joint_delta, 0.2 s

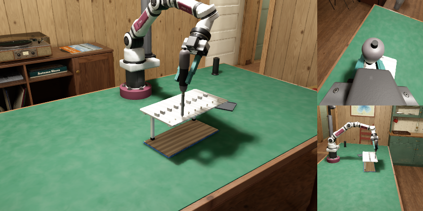R joints 0 44 58 -64 80 59, 565 -149 273, 22 -61 -76, -94 -35 0, 29. Camera 1231 -710 570, -75 52 -41, 57 82 0

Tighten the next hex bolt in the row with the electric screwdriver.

R500502503501496504471
